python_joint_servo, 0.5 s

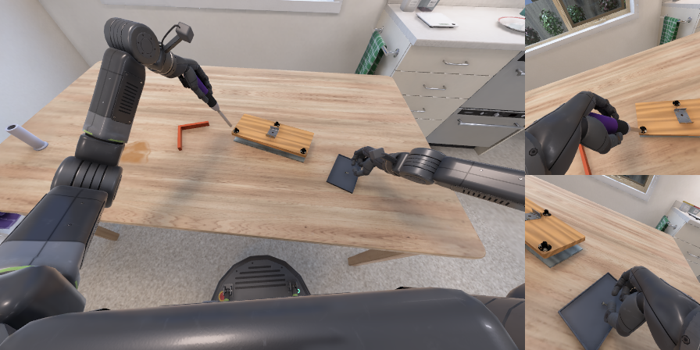R joints 97 82 -122 115 41 -30 80, 447 -352 36, 8 30 -95, 98 -21 1, 2, tips 17 35 106, 18 60 108, 6 43 74, -9 40 65, -21 39 59. L joints 67 24 -31 81 49 -85 34, 634 141 221, -5 -35 -94, -100 6 3, 23, tips 15 -26 124, 23 -64 125, 7 -65 125, -11 -43 56, -22 -42 51. Torso joints 246. Base. Head -3 53. Camera 107 -6 560, 53 -3 -85, -6 -100 0
right.servo_j([1.700, 1.428, -2.128, 2.014, 0.714, -0.532, 1.402])
right.gripper.move(0.002)
right.move_thumb(0.017, 0.035, 0.106)
right.move_index(0.018, 0.060, 0.108)
right.move_middle(0.006, 0.043, 0.074)
right.move_ring(-0.009, 0.040, 0.065)
right.move_little(-0.021, 0.039, 0.059)
left.servo_j([1.168, 0.411, -0.543, 1.415, 0.857, -1.490, 0.588])
left.gripper.move(0.023)
left.move_thumb(0.015, -0.026, 0.124)
left.move_index(0.023, -0.064, 0.125)
left.move_middle(0.007, -0.065, 0.125)
left.move_ring(-0.011, -0.043, 0.056)
left.move_little(-0.022, -0.042, 0.051)
torso.move(0.246)
base.move(0.000, 0.000, 0.000)
head.move(-0.059, 0.922)

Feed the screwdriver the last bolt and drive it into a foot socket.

right.servo_j([1.650, 1.405, -2.126, 1.987, 0.646, -0.482, 1.457])
right.move_middle(0.006, 0.043, 0.073)
right.move_ring(-0.009, 0.041, 0.065)
left.servo_j([1.169, 0.411, -0.543, 1.415, 0.857, -1.492, 0.588])
left.gripper.move(0.008)
left.move_thumb(0.016, -0.051, 0.116)
left.move_index(0.021, -0.051, 0.120)
left.move_middle(0.006, -0.054, 0.120)
left.move_ring(-0.010, -0.043, 0.056)
left.move_little(-0.021, -0.041, 0.051)
